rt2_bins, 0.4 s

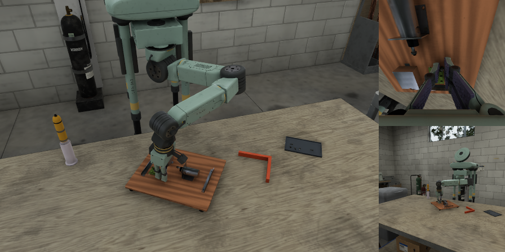R 663 -106 44, -16 -5 -99, 76 -65 -9, 11. Base. Camera 1392 -207 779, -78 22 -58, 28 96 -1

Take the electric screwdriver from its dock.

0 128 128 130 128 128 128 232 128 128 128
